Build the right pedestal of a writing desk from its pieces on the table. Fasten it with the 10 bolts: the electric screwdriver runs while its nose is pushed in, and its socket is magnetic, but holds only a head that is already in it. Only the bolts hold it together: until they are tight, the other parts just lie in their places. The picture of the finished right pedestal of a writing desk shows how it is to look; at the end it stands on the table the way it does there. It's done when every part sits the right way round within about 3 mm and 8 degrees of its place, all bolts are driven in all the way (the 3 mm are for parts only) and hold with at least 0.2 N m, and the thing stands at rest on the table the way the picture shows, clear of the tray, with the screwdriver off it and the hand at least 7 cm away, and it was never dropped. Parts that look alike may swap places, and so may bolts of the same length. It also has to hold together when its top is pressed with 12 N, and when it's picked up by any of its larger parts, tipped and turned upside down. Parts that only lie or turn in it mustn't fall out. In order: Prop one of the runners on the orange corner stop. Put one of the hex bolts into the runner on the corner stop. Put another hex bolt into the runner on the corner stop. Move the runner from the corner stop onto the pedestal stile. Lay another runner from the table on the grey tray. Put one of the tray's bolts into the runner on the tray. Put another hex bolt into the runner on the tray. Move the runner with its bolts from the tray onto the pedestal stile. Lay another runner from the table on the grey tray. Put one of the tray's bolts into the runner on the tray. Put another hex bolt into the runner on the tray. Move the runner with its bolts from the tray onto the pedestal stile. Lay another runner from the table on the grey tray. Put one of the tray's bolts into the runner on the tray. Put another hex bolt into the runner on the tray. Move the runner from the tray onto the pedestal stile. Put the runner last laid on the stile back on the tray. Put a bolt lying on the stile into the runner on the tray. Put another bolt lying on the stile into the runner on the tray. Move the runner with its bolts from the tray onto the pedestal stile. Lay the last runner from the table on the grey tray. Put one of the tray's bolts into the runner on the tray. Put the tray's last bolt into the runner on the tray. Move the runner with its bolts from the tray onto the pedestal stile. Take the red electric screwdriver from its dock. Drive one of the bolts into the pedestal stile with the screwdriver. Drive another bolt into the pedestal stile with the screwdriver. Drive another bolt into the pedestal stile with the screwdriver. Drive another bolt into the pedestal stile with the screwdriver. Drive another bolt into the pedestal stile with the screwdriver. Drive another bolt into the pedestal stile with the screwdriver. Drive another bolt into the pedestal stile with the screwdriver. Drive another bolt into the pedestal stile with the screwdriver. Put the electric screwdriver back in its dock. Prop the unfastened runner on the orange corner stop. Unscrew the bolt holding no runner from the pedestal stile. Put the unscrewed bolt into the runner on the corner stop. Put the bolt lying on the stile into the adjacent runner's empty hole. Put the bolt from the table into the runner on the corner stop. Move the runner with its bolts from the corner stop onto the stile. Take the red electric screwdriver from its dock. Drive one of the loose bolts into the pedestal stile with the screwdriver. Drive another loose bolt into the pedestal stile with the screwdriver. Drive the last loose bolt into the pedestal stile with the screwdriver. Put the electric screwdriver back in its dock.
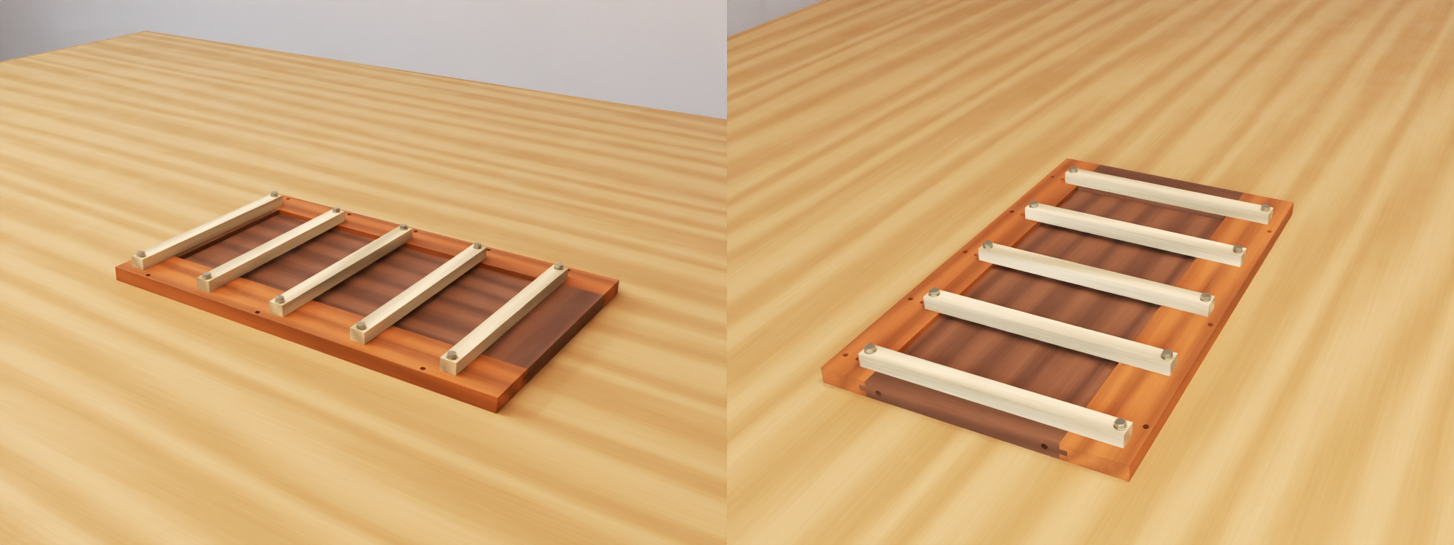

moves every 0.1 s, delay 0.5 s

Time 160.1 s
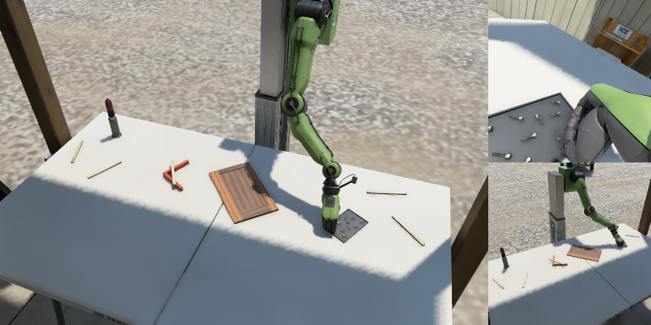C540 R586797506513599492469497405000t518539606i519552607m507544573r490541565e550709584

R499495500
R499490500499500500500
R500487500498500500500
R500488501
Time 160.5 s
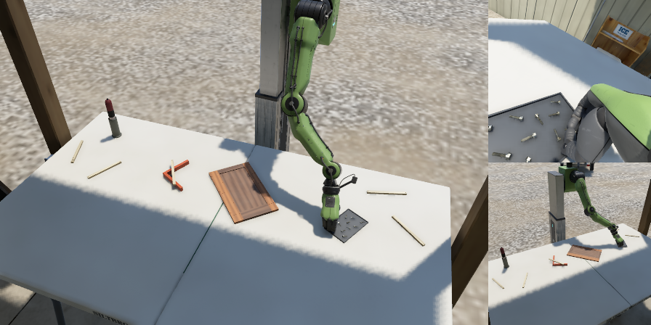C540 R586797506513599492469497405000t517540606i519552607m507544569r490541561e550709584

R501493501
hold
hold
R500500500
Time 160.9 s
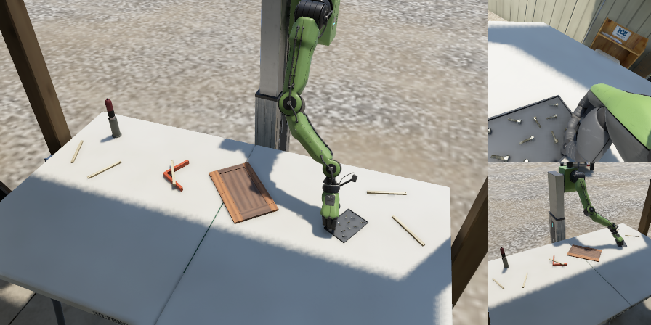C540 R586793506513599491469495405000t517540606i519552608m507544569r490542561e547707583

R500500500500500500500
hold
hold
hold
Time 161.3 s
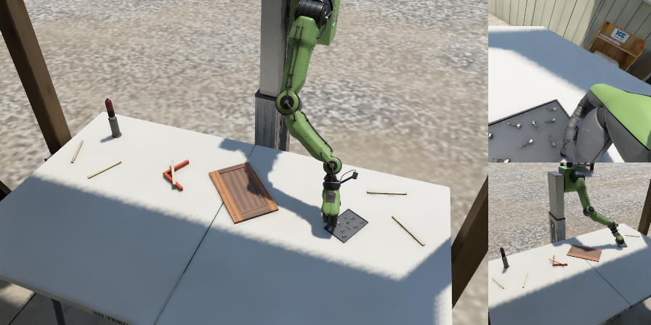C540 R586791506513599490469494405000t517540606i519552608m507544569r490542561e545707583

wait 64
R500499500
R499498499500498501500
R499496497499495502500
R498494495498491504500
R497492493497487506500
R497491491497485507500
R498490490496484507500
R497490490496484507500
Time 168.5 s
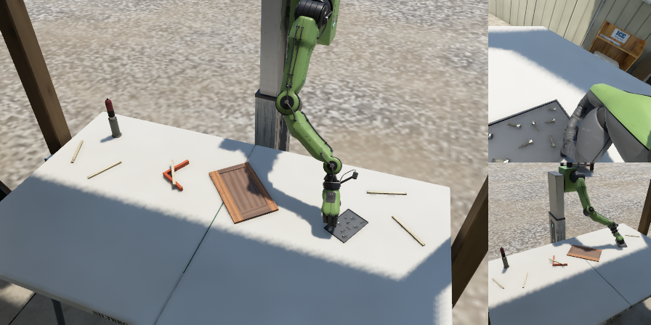C540 R586791505513599490470494405000t517540606i519552608m507544569r490542561e545707583

R497489491495484508500
R497488491495483508500
R497488491495484508500
R497489491495484509500
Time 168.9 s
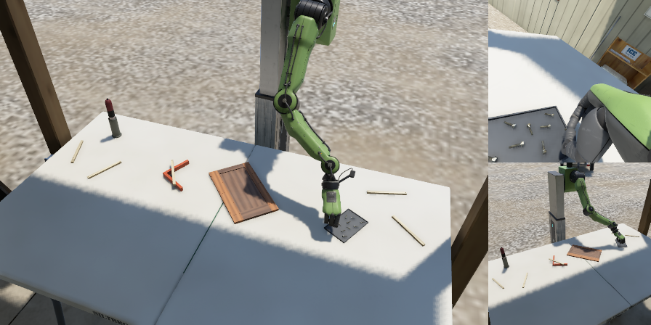C540 R585788502506599488488488401000t517540606i519552608m507544569r490542561e542705582

R498489492495484509500
R498488492495484508500
R498488492494485508500
R498488491494485509500
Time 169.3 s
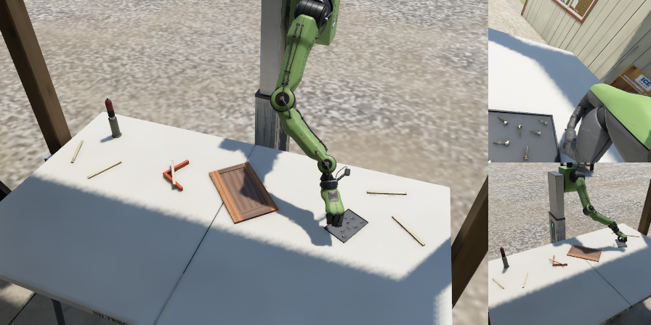C540 R583782497498598480518481403000t517540606i519552608m507544569r490542561e538701579

R498490491494485509500
R498489492494485509500
R499489493494485509500
R499489493494486509500
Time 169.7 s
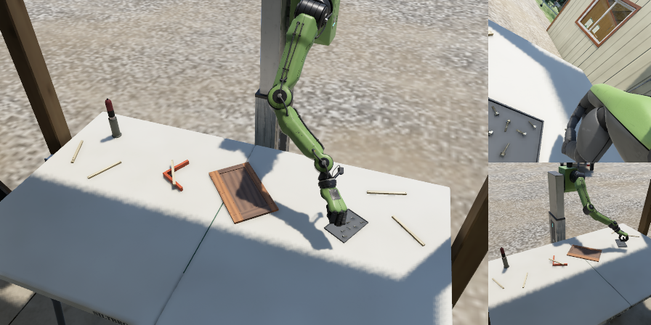C540 R582777493491595471543478413000t517540606i519552608m507544569r490542561e535697577

R499490494494487509500
R500492495495489507500
R500494496496493505500
R500497498498496502500
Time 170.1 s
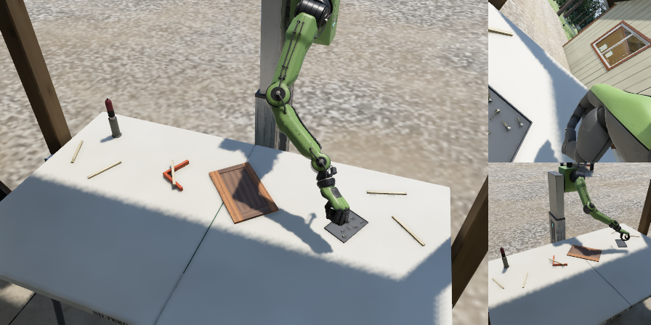C540 R581772489486590460565478427000t517540606i519552608m507544569r490542561e533694575

hold
R500499500500500500500
R500499500
hold
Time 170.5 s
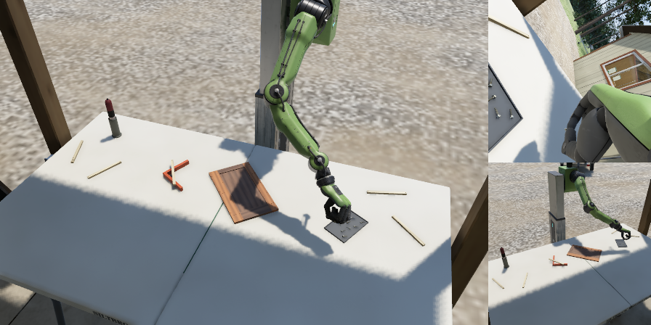C540 R581768486484585449579481442000t517540606i519552608m507544569r490542561e532691573

hold
hold
R499500500 B499500498
R498500500 B498500497
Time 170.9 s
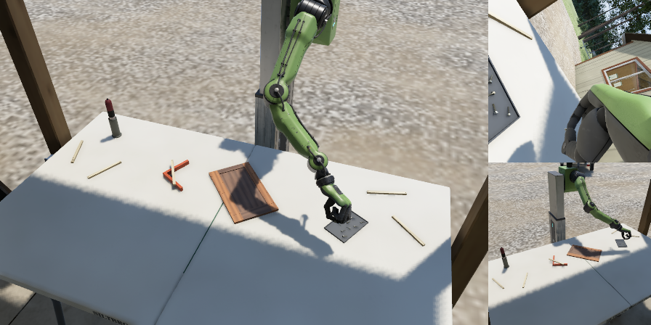C540 R581767486484584448581481444000t517540606i519552608m507544569r490542561e532691573

R496500500 B497500496
R496500500500501500500 B496500495
R496500500 B495500493
R497499500 B494500492
R497499500 B493500491
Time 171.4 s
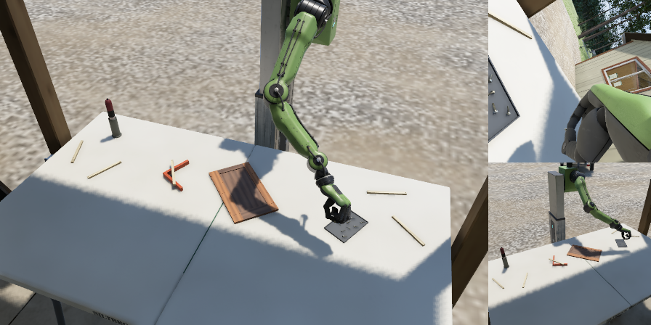C540 R580768486483584448580481443000t517540606i519552608m507544569r490542561e531691573

R497499500500501500500 B493500491
R497500500 B492500490
R498500500 B491500489
R497500500 B491500487
